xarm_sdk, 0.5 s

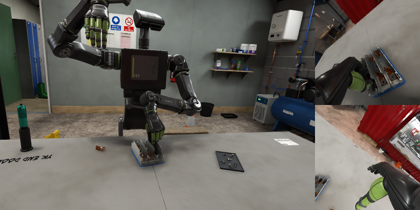R 515 -217 468, 0 0 -100, 100 0 0, 96, tips 15 -12 123, 21 106 124, 4 106 125, -13 107 122, -28 104 102. L 440 -6 37, -1 1 -100, -97 -23 1, 0, tips 15 -35 124, 16 -55 125, 7 -45 65, -10 -42 58, -21 -41 53. Base. Camera 1237 -176 441, -94 22 -25, 21 98 6
right.set_servo_cartesian([514.8, -217.0, 468.4, -179.8, -0.2, 90.1])
right.set_gripper_position(850)
right.move_thumb(14.9, -11.9, 123.1)
right.move_index(21.1, 105.6, 124.2)
right.move_middle(3.9, 106.2, 125.3)
right.move_ring(-12.6, 106.7, 121.6)
right.move_little(-28.2, 104.4, 102.2)
left.set_servo_cartesian([440.2, -5.8, 37.1, 179.7, 0.4, -76.9])
left.set_gripper_position(0)
left.move_thumb(15.5, -35.5, 124.4)
left.move_index(16.3, -54.7, 125.1)
left.move_middle(6.6, -44.6, 65.4)
left.move_ring(-9.6, -41.6, 58.5)
left.move_little(-21.3, -41.3, 52.8)
base.move(0.0, 0.0, 0.0)

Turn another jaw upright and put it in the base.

right.set_servo_cartesian([515.1, -216.6, 468.5, -179.8, -0.2, 90.1])
left.set_servo_cartesian([440.4, -5.9, 38.1, 179.7, 0.4, -77.0])
left.move_thumb(15.9, -42.7, 122.0)
left.move_index(17.0, -48.5, 122.8)
left.move_middle(6.6, -44.6, 65.3)
left.move_ring(-9.7, -41.0, 59.2)
left.move_little(-21.0, -40.8, 52.9)
base.move(-0.1, 0.2, 0.0)
